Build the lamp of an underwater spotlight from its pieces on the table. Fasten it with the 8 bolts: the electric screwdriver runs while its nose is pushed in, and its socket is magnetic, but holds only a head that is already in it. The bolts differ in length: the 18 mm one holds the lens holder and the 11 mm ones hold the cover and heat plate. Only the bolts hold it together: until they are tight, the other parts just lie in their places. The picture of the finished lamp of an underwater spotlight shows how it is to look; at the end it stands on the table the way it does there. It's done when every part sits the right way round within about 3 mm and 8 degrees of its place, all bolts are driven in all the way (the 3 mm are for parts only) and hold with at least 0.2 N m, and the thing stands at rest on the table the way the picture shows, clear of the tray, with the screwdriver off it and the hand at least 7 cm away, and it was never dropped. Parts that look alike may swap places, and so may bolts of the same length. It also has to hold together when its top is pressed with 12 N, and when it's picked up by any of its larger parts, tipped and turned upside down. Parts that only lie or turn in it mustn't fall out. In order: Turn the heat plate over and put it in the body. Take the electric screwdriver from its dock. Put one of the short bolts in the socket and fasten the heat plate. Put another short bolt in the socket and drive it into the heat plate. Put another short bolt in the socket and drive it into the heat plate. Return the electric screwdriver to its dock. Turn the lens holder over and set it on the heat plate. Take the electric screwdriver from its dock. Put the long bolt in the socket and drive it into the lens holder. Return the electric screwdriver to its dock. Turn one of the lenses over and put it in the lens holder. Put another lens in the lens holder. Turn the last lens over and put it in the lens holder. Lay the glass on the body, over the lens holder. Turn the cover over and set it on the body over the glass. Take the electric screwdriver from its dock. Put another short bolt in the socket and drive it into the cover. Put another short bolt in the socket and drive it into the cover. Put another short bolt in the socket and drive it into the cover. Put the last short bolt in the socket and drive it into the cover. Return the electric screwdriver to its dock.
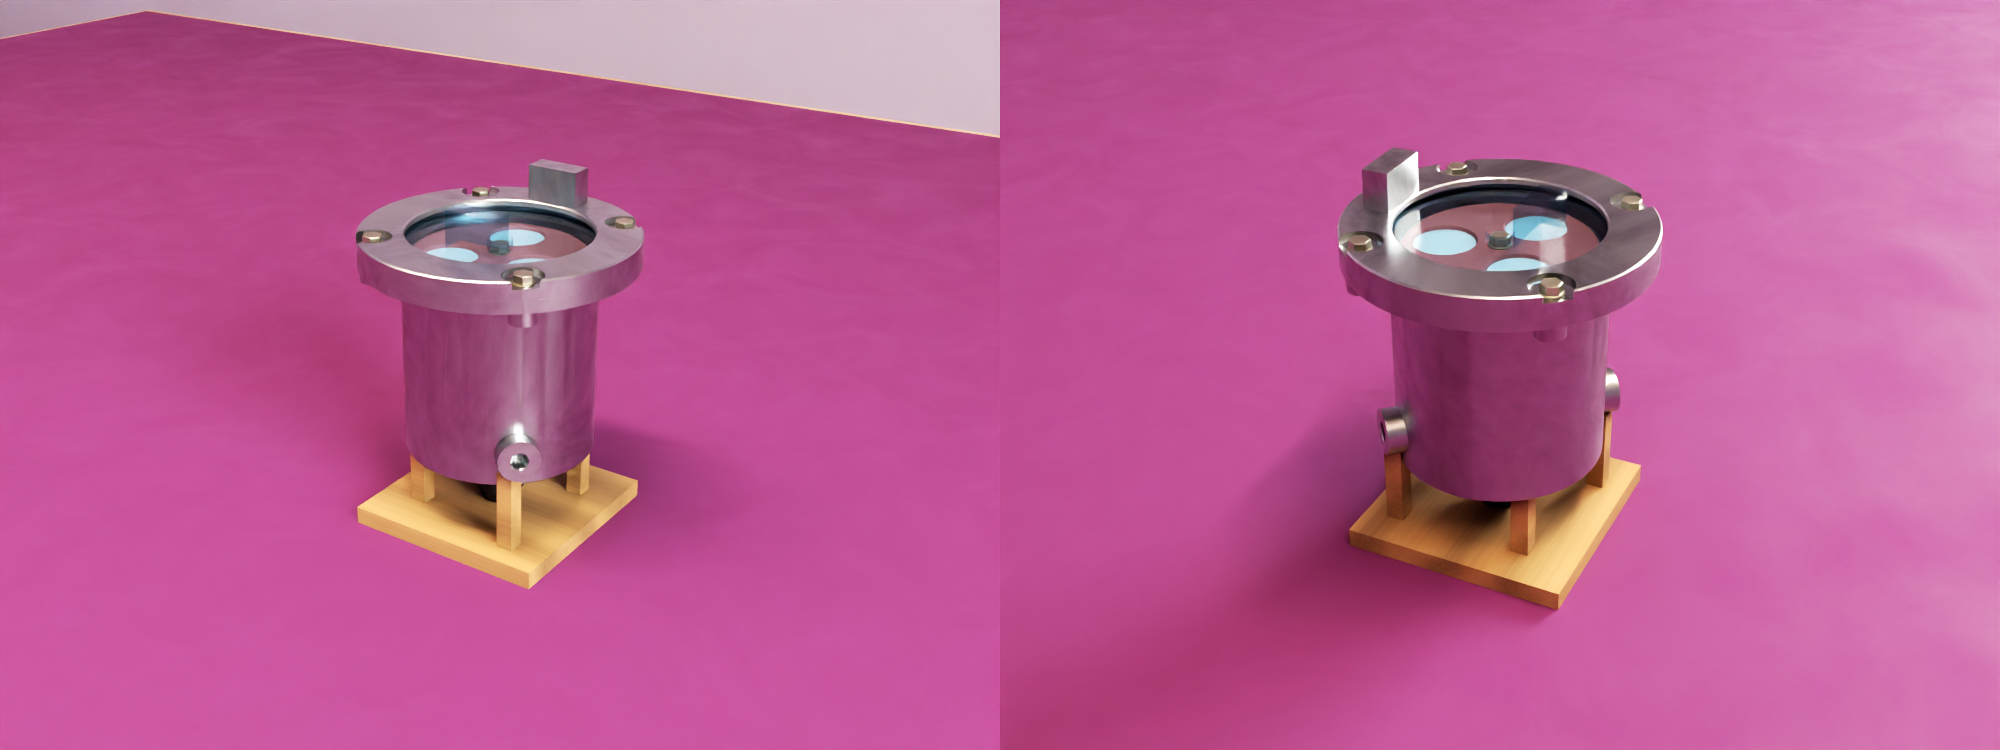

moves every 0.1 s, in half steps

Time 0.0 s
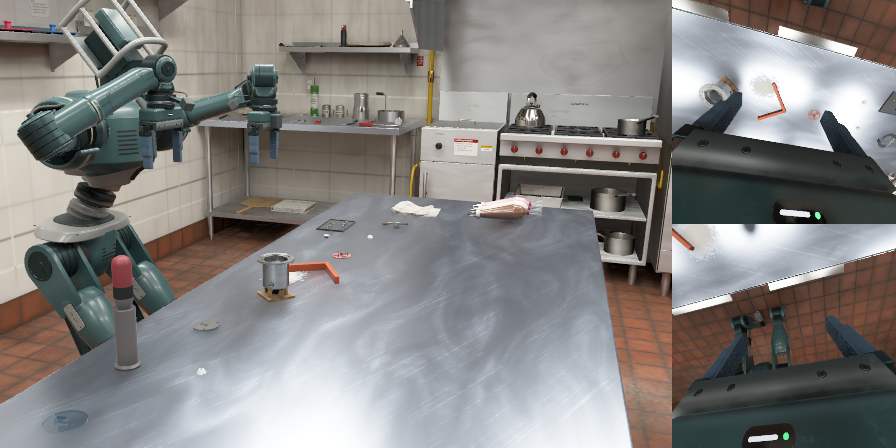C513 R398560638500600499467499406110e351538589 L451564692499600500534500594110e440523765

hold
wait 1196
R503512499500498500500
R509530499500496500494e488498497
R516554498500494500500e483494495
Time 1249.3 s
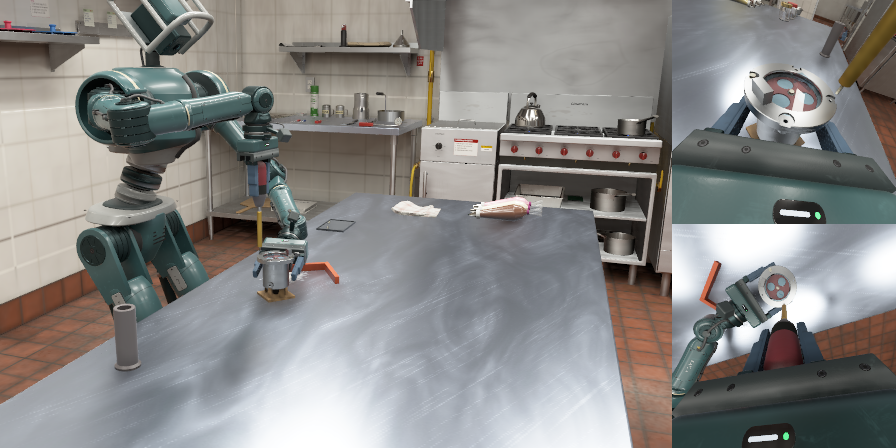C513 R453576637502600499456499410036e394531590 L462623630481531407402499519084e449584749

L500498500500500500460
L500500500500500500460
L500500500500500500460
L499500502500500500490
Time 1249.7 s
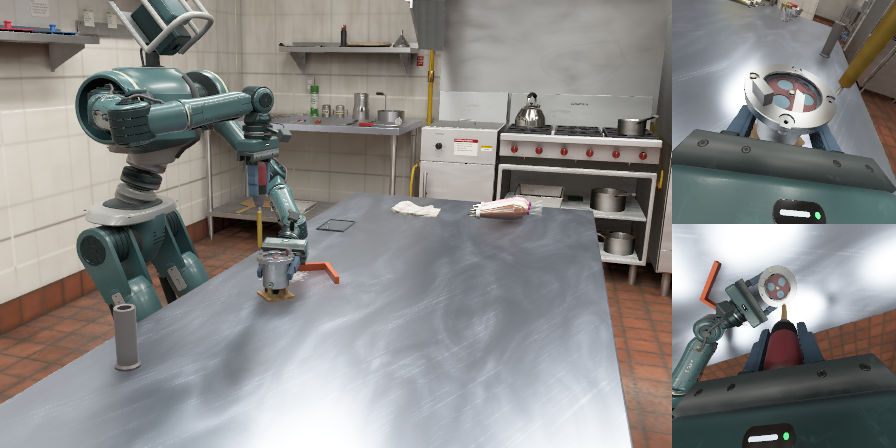C513 R453576637502600499456499410036e394531590 L462623630482531407402500519063e449584749

L499500502500500500490
L499500502499500502490
hold
hold
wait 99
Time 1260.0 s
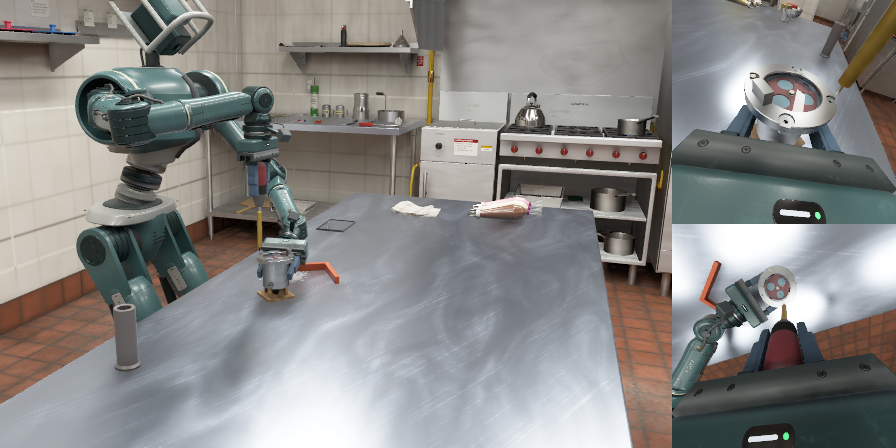C513 R453576637502600499456499410036e394531590 L462623630482530407402500519063e449584749

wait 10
R500500500
R502504501
R502506501
R500508500
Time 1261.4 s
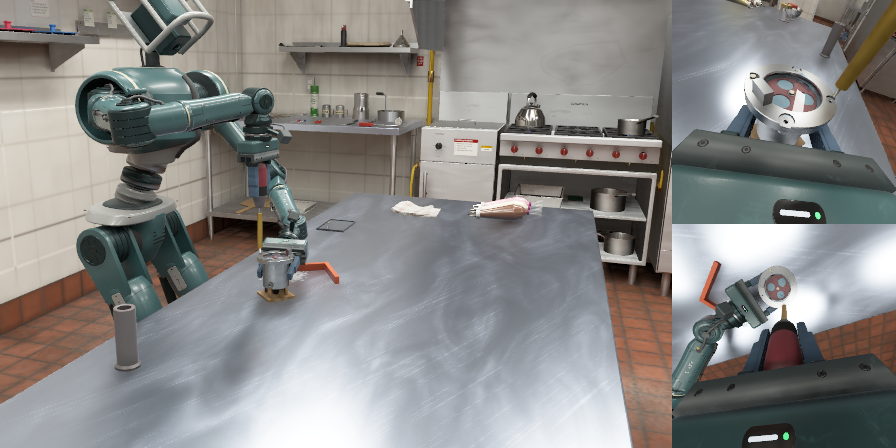C513 R454577637502600499456499410036e395532590 L462623630482530407402500519063e449584749

R500506500
hold
R500500500
R500500500
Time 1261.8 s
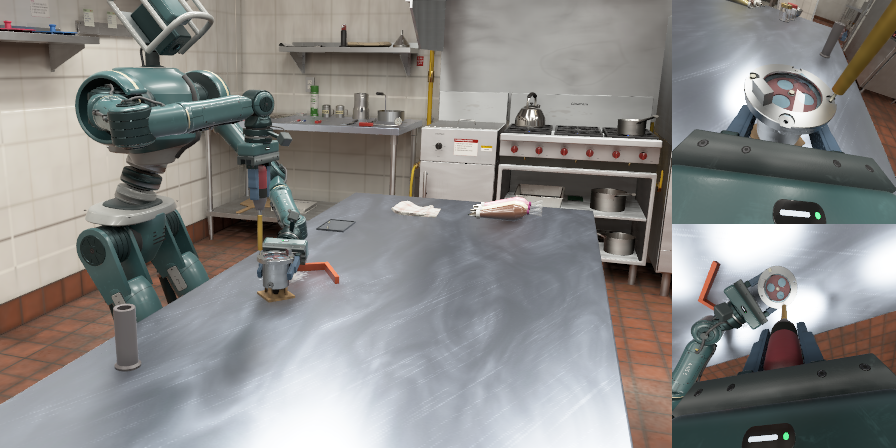C513 R454578637502600499456499410036e394532590 L462623630482530407402500519063e449584749

R500502500
hold
R499502502
hold
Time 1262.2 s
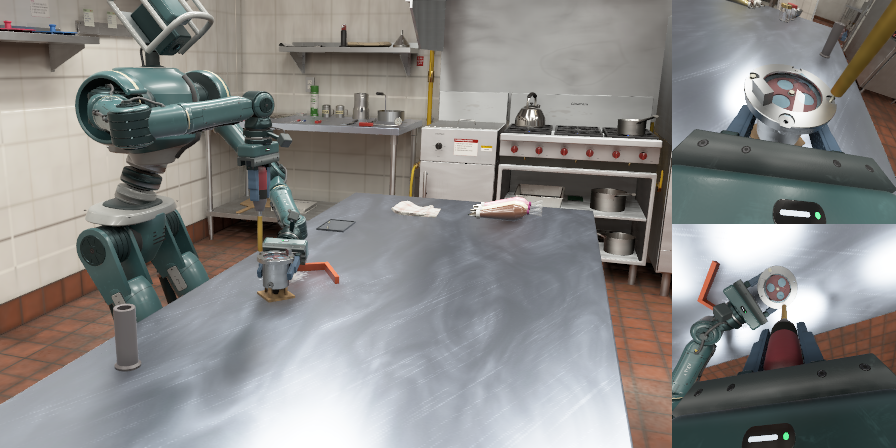C513 R454579637501600499456499410036e394532590 L462623630482530407402500519063e449584749

R499502502
R499502502
R497502501
R498502499
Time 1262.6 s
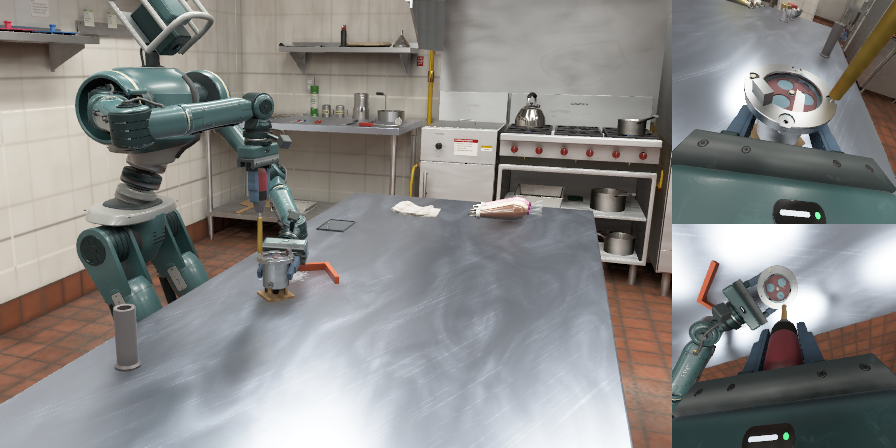C513 R454580637502600498456499410036e394533590 L462623630482530407402500519063e449584749

R500504500
R500504500
R500498500 L500500500500500500500
hold
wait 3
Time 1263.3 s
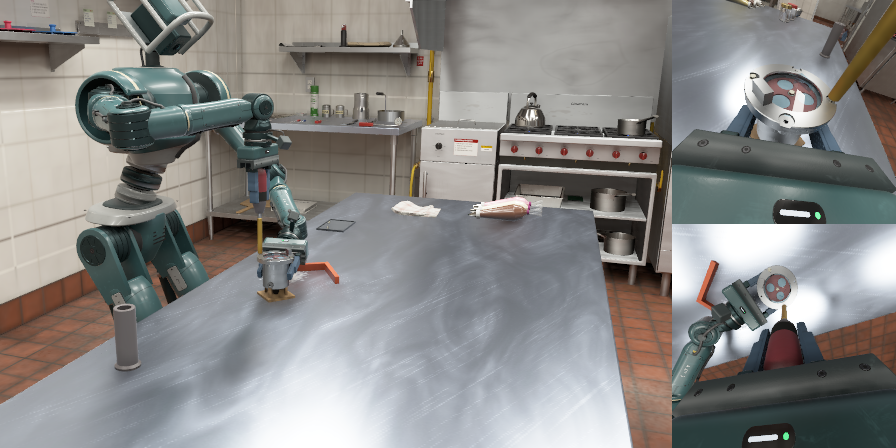C513 R454580637502600499456500410036e394533590 L462623630482530406402500519063e449584749

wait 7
R500500500
R500506500
R500512500
R500514500
hold
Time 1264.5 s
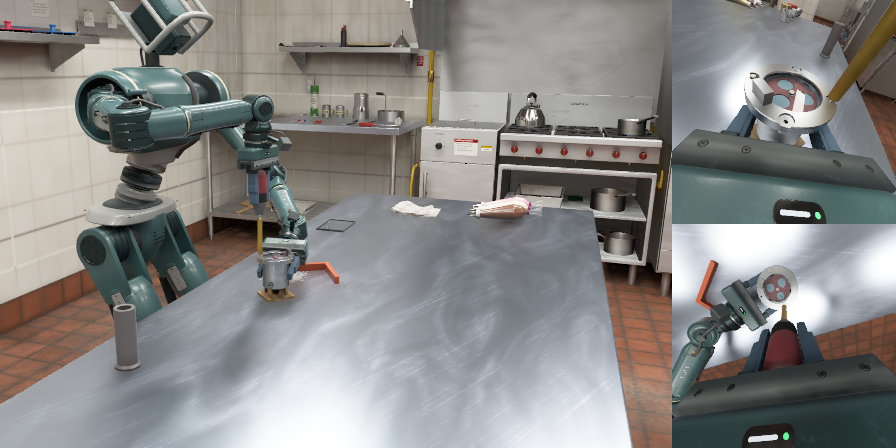C513 R454581637502600499456499410036e394533590 L462623630482530406402500519063e449584749

R500510500
R498512499
hold
hold
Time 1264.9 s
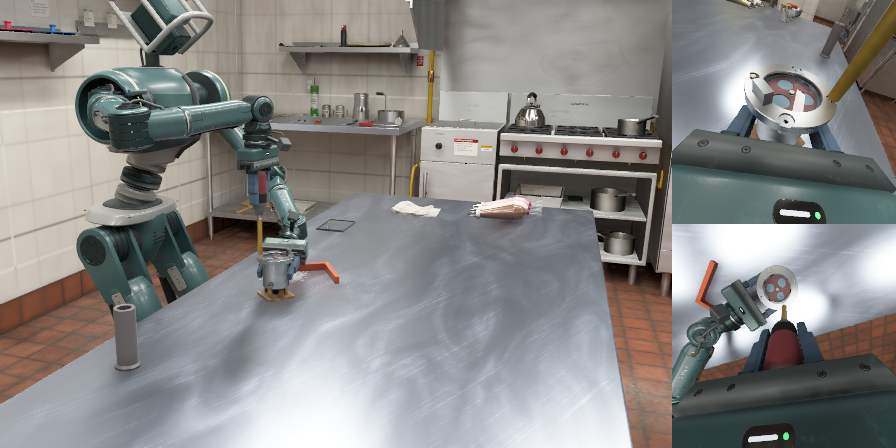C513 R453581637502600498456499410036e394534590 L462623630482530406402500519063e449584749

R500510500
R500512500
hold
hold
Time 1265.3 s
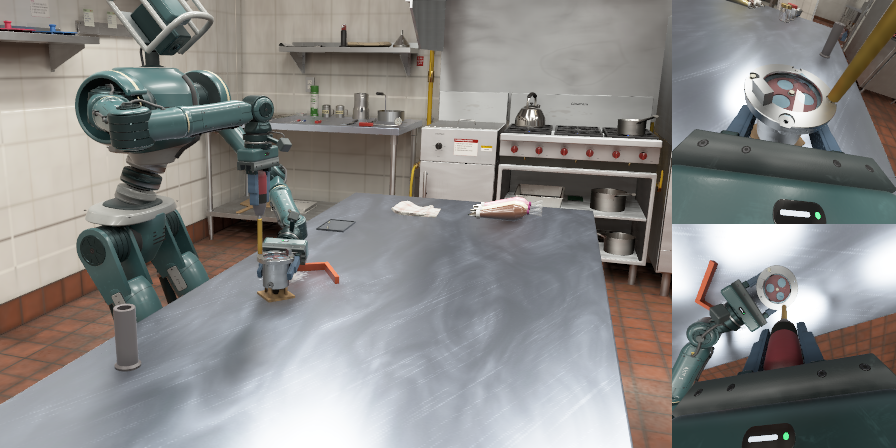C513 R454581637502600498456499410036e394534590 L462623630482530406402500519063e449584749

R500512500
hold
hold
R498512499
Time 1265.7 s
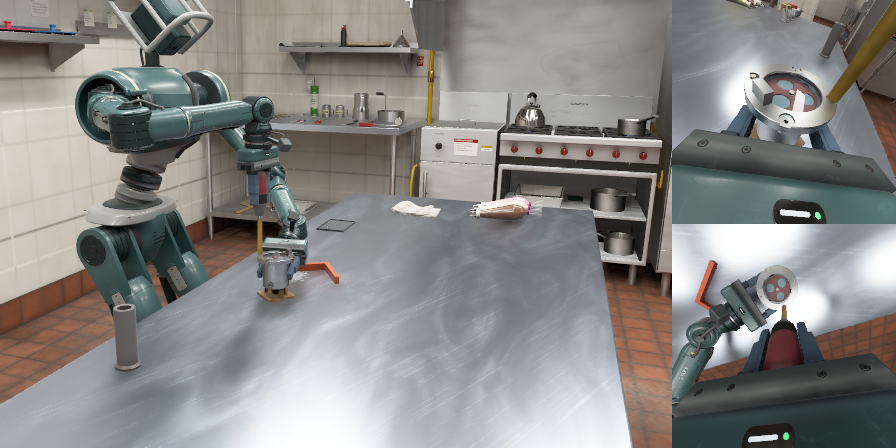C513 R454582637501600498456499410036e394534590 L462623630482530406402500519063e449584749

hold
hold
R500512500
hold
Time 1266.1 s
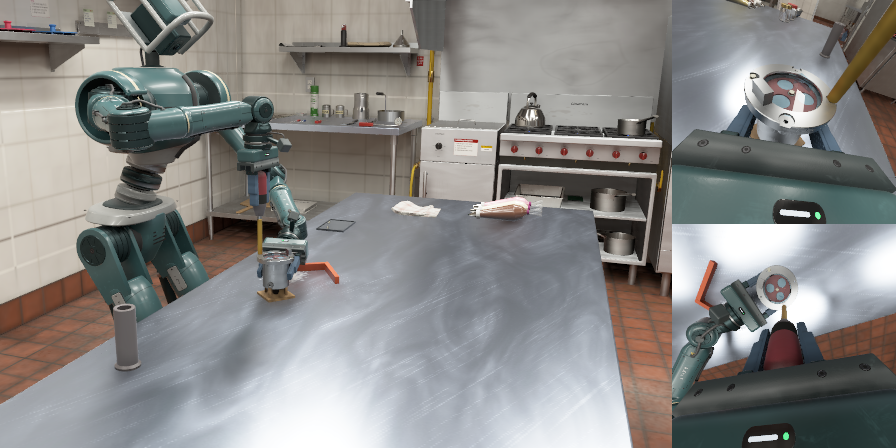C513 R454582637502600498456499410036e394534590 L462623630482530406402500519063e449584749

R500512500
hold
hold
R498512499
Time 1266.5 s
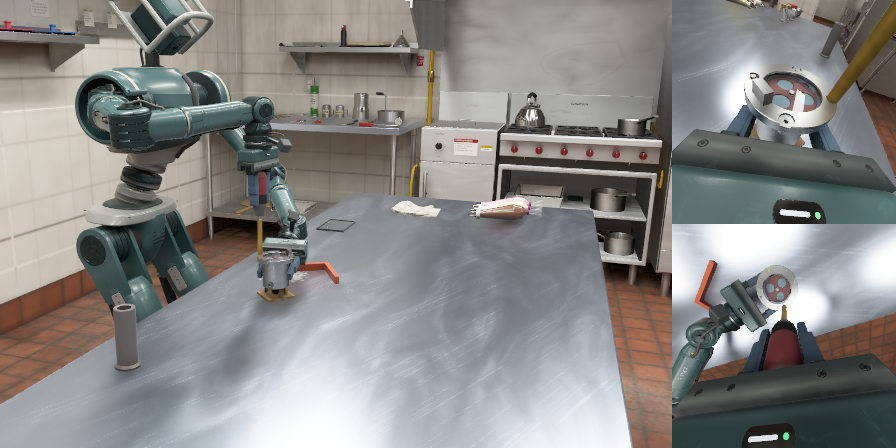C513 R454582637502600498456499410036e394534590 L462623630482530406402500519063e449584749

hold
hold
R500512500
hold
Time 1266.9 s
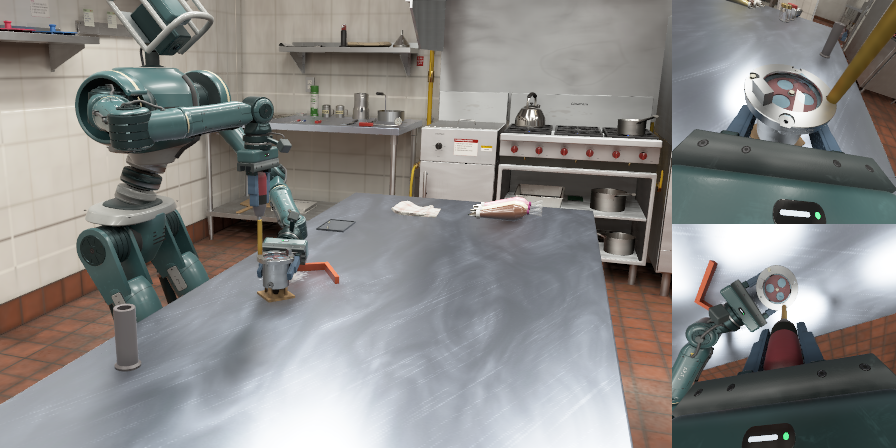C513 R454582637502600498456499410036e394534590 L462623630482530406402500519063e449584749

hold
R498512499
hold
hold
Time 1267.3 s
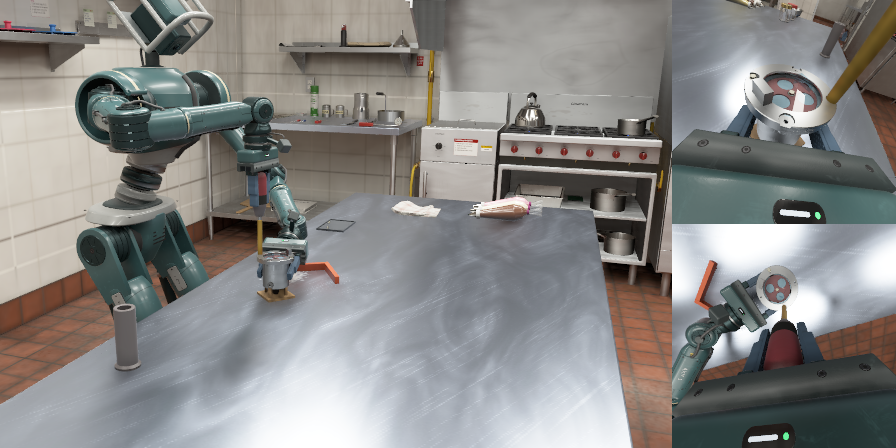C513 R453582637502600498456499410036e394534590 L462623630482530406402500519063e449584749

R500512500
R500512500
hold
hold
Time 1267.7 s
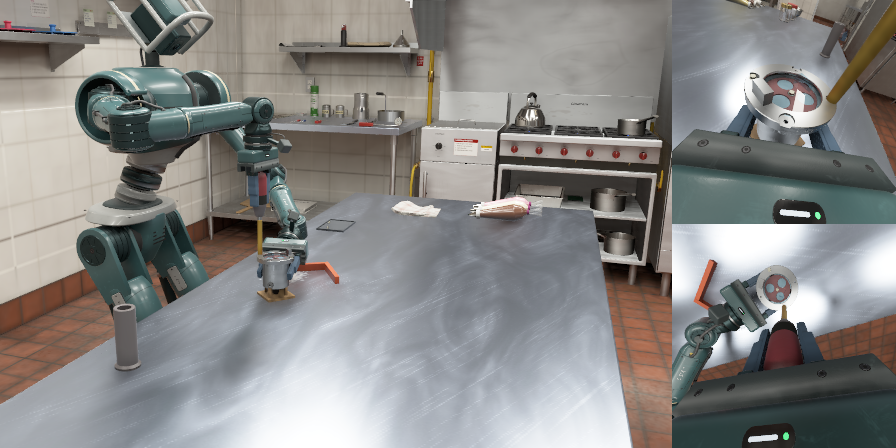C513 R454582637502600498456499410036e394534590 L462623630482530407402500519063e449584749

hold
hold
hold
hold
Re501564509
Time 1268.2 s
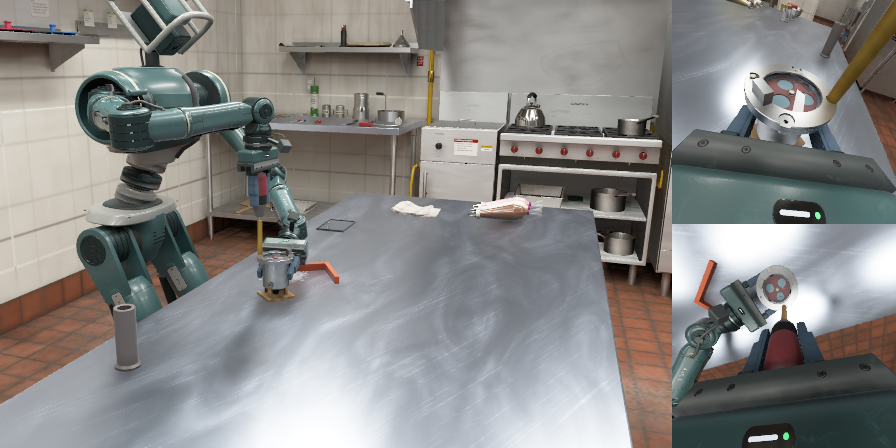C513 R454582637502600498456499410036e394534590 L462623630482530406402500519063e449584749

hold
R498514499
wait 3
R500512500
R500506500
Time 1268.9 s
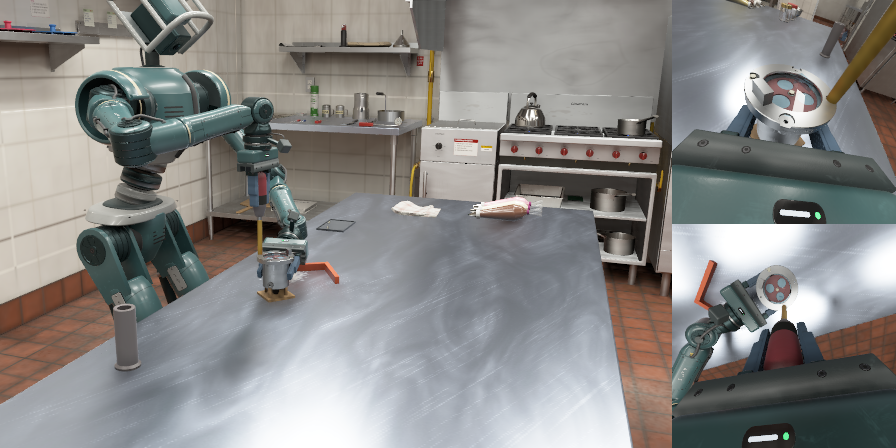C513 R453582637502600498456499410036e395541592 L462623630482530406402500519063e449584749

R498500499 L500502500
R498496499 L499504502
R497494501 L499506502
R499494502
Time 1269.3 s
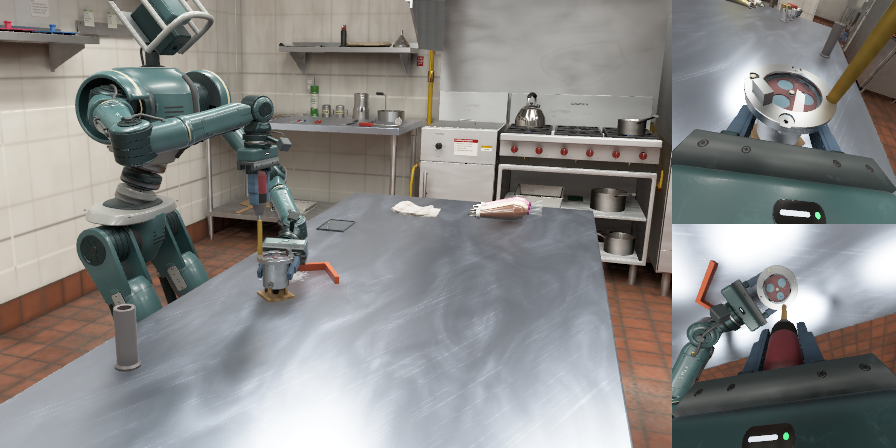C513 R453581637502600498456499410036e395541591 L462623630482530406402500519063e449584749

R500488500
R500486500
R500482500
hold
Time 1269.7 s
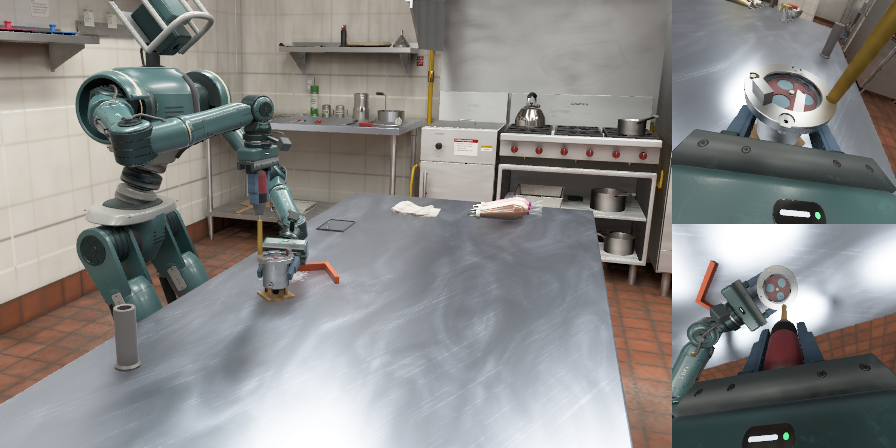C513 R454581637502600498456499410036e395541591 L462623630482530406402499519063e449584749

hold
hold
hold
hold
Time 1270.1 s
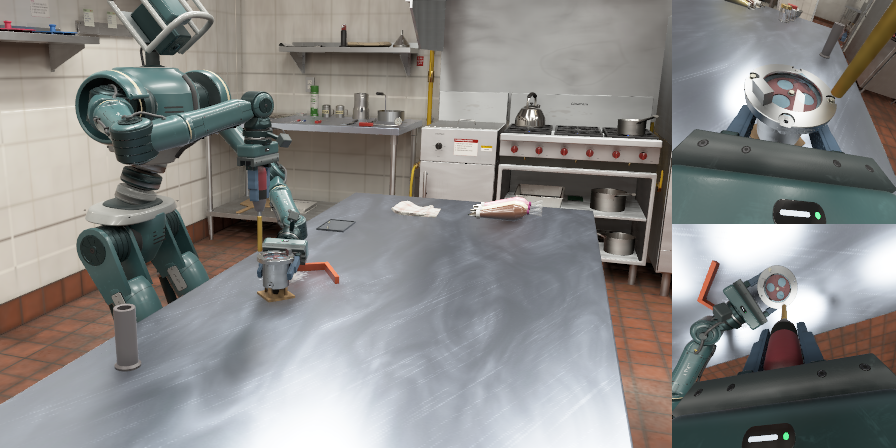C513 R453579637502600499456499410036e395540592 L462623630482530406402500519063e449585749

hold
hold
hold
hold
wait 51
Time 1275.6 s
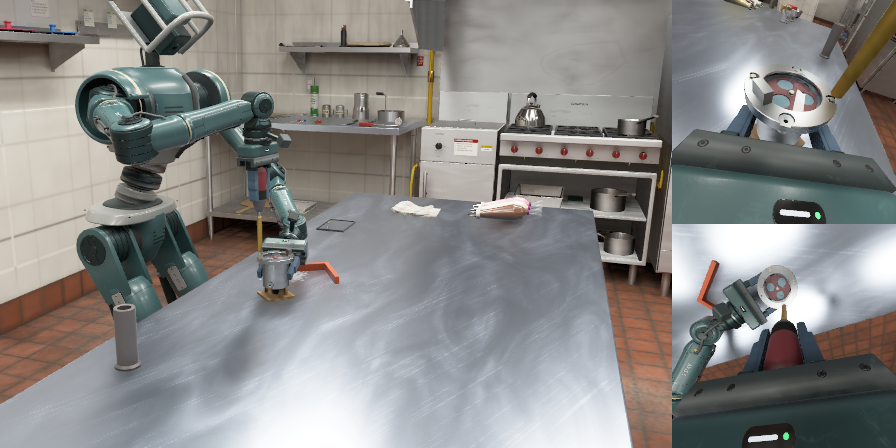C513 R453579637502600498456499410036e395540592 L462623630482530406402500519063e449585749

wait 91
L499506502502500501521
hold
hold
hold
hold
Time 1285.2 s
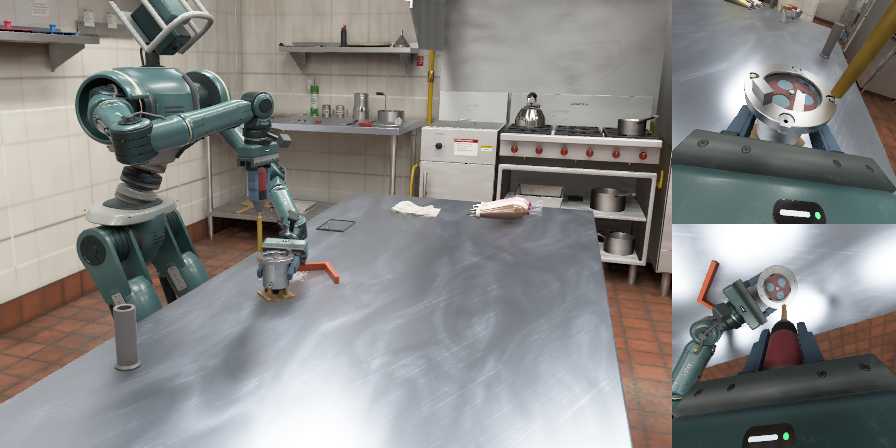C513 R453579637502600498456499410036e395540592 L462623630482530406402500519063e449585749

hold
hold
hold
hold
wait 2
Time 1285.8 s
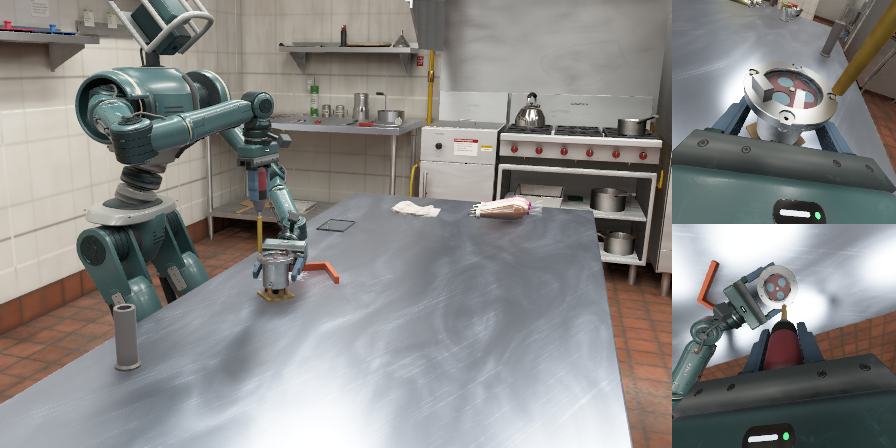C513 R453579637502600499456499410036e395540592 L462624630482530407402499519084e449585749

R501486503 L504494512
R503470508e510478502 L507488531
R519470523e528466511 L512482556
R539484542 L516476578500500500497
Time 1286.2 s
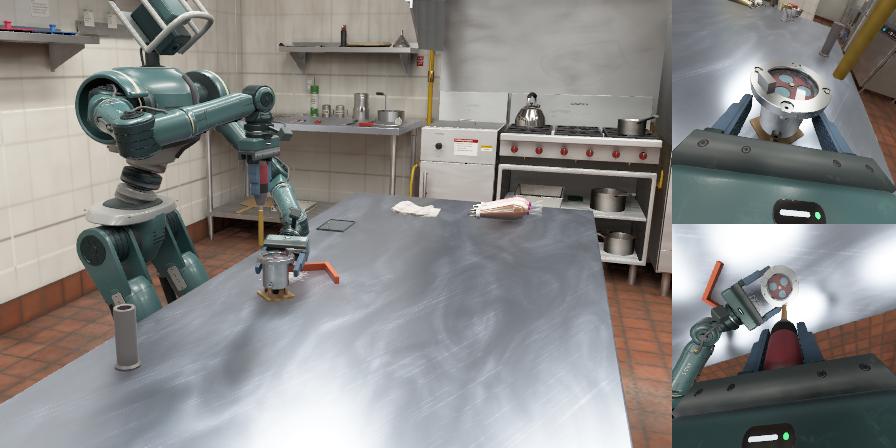C513 R455575639502600499456499410036e398536592 L463622636482531407402499519084e451584756

R556496559 L519478592506496511507
R563500568 L520486596514492523490
R553510556 L520492601526484538495
R535526536 L520498605533478548495
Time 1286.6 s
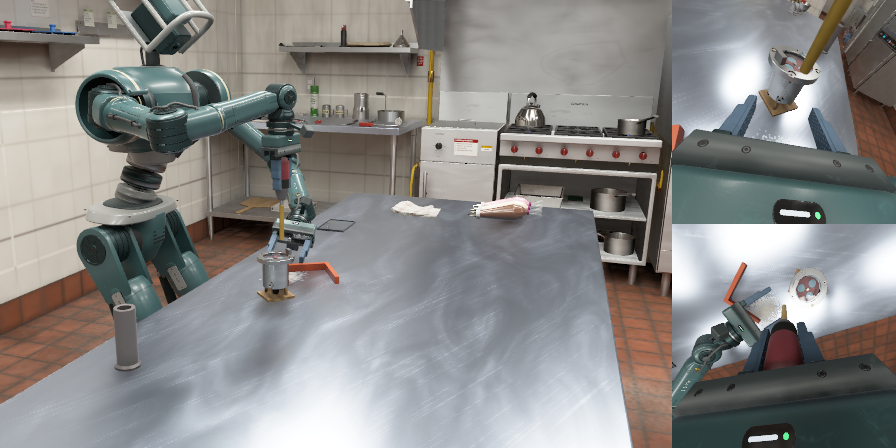C513 R467575651501600498456499410036e412536602 L468619656483538409402483511076e459575776

R516534515 L520502605537474553500
R505532504 L520504605537470553490
R497520501 L522502608538466552500
R497508501 L519500609536464549494e523400550
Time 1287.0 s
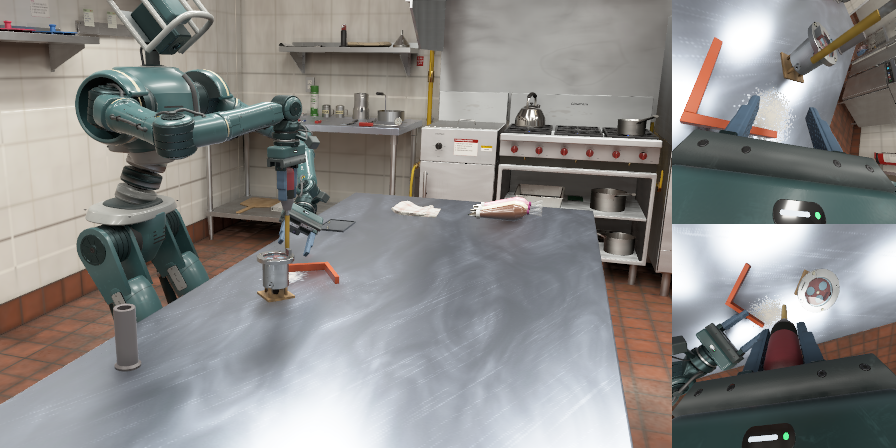C513 R469582653501600498456499410036e413539604 L472619678484554417416449483065e467557790

L519500609537460547500
L517502608537458547495
L517504608536456545500
L520504607535456542495
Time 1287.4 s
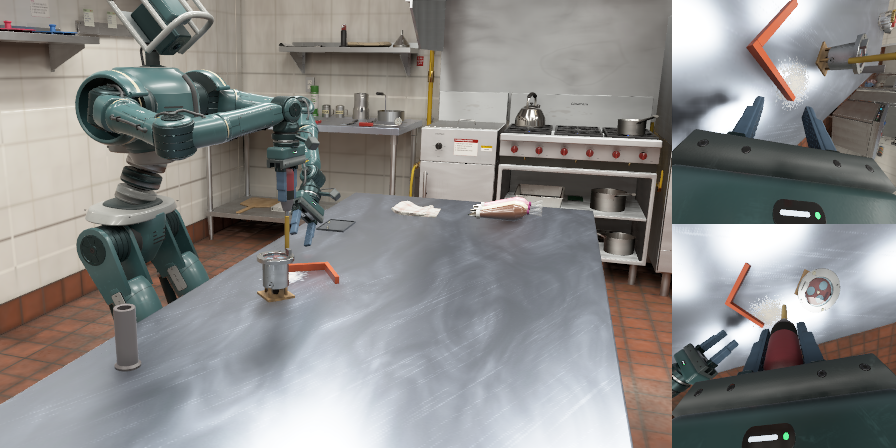C513 R469582653502600499456499410036e413539604 L476620701487569429447434446054e469537799

L522502608536454538500e489432532
L523500610537450536494e480444539
Re501496498 L521502610536448534500e474460543
L522506608534446533495e470476548
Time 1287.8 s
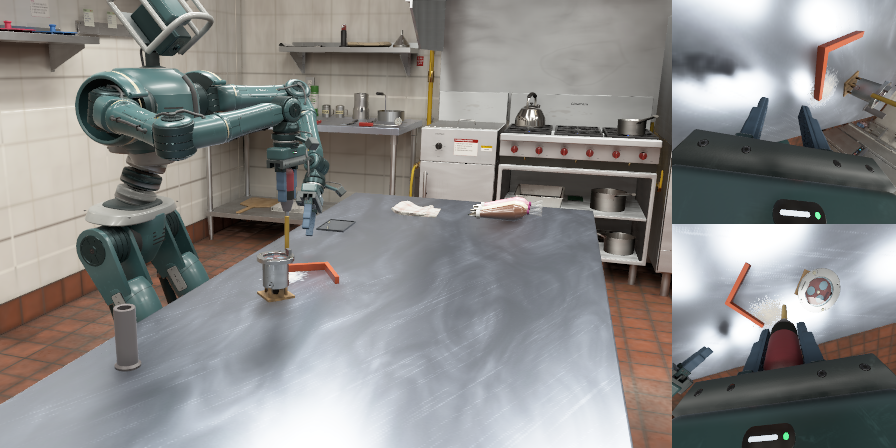C513 R469583653502600498456499410036e413539604 L480620724489582444489443419043e464526808

L522502608533444530500e465484551
L521500610533442526494e459494555
L519502609532442522500e454506557
L523498610533440520495e452512554
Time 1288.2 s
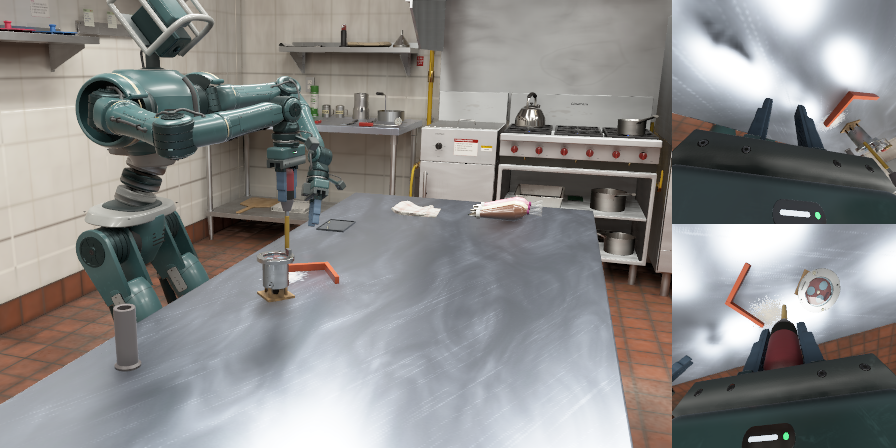C513 R469582653502600499456499410036e413539604 L484620747492591459534464413032e456525820

L521500614533438520500e451520552
L522500612531438514495e452522545
L522500612530436510500e452522539
L523498610531436508494
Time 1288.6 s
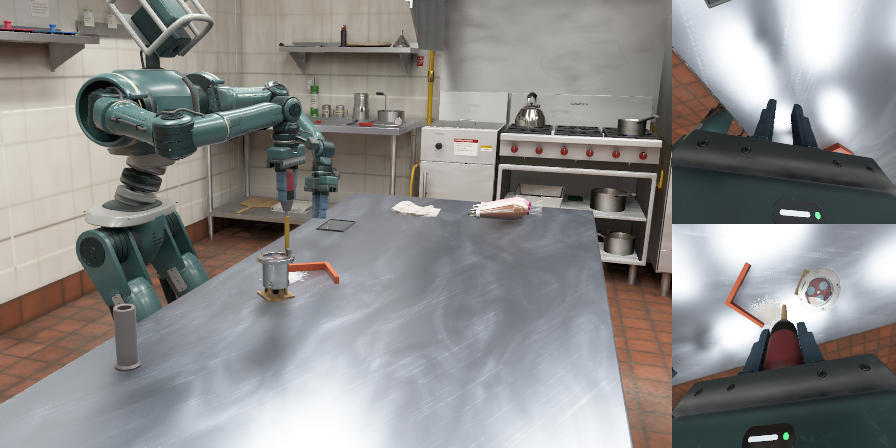C513 R469582653502600499456499410036e413539604 L488620770496597477573487432022e445529830

L522496612529434507500
R500496500 L522498606527436502500
L518508589523446501500
L513522564518460499500
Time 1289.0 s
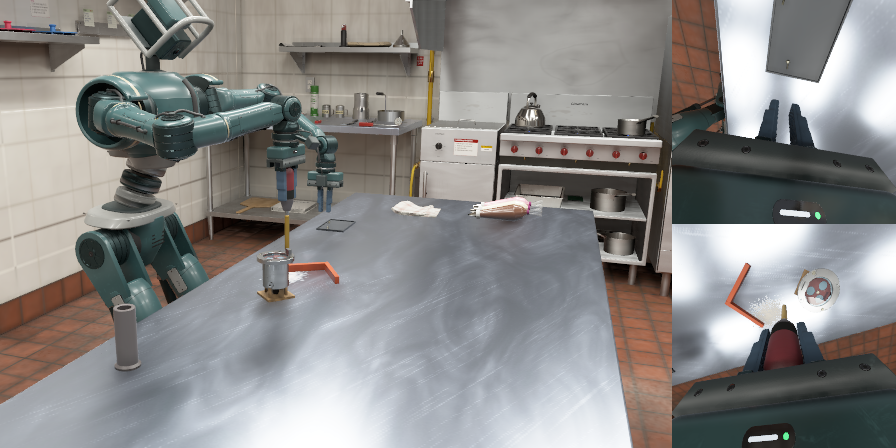C513 R469582653502600498456499410036e413539604 L492621792499600495595499470016e438531834

L509538538512478498500
L504552517504492500503
L500550504
L500538500500500500495e513512490
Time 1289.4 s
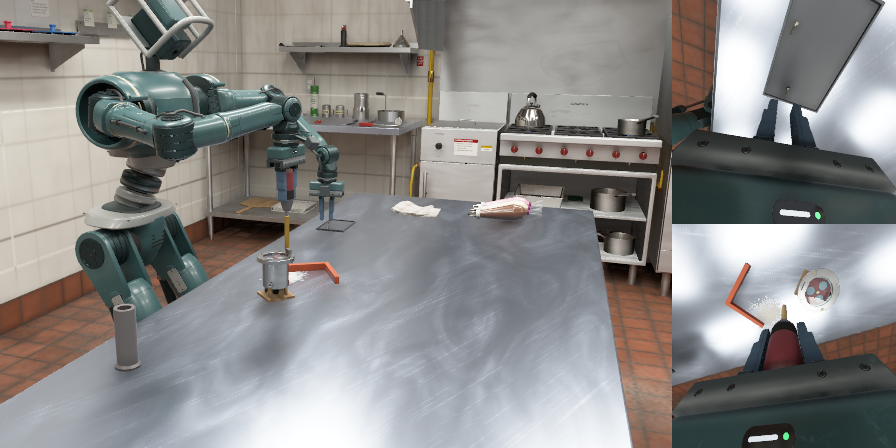C513 R469582653502600498456499410036e413539604 L493630797499600499598501480019e442532832

Re497492501 L500518500
L500506500e500506500
Re497492501
Le492512503
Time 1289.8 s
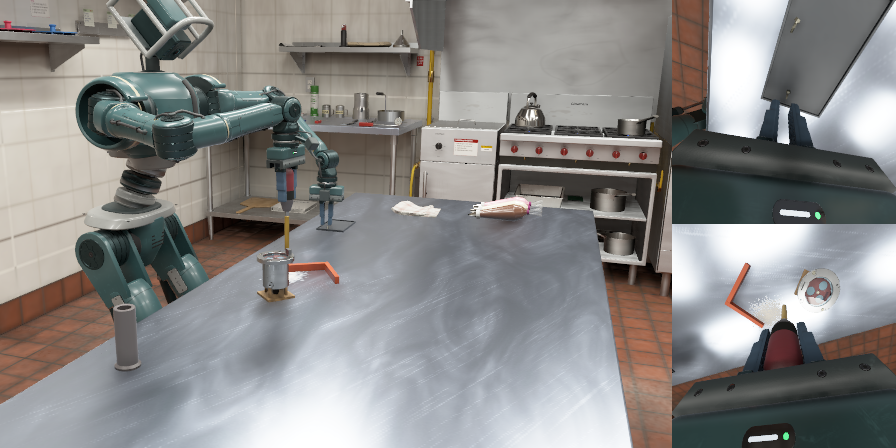C513 R469583653501600498456499410036e413539604 L493633797499600500598501480014e443532831

Re499492502
Le494510504
Re500492500
Le494510504
